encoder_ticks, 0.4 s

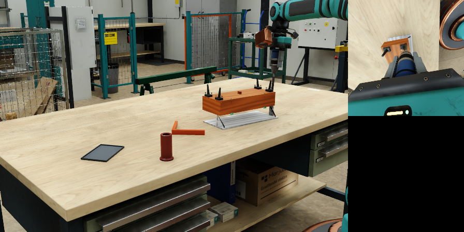R joints 18 3 93 6 88 -108, 655 -166 238, -1 12 -99, -100 0 1, 37. Camera -587 1229 505, 80 -54 -26, -57 -82 -2
2250,2083,3101,2115,3046,815,37

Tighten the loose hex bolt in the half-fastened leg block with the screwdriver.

2317,2137,3058,2232,3143,751,27
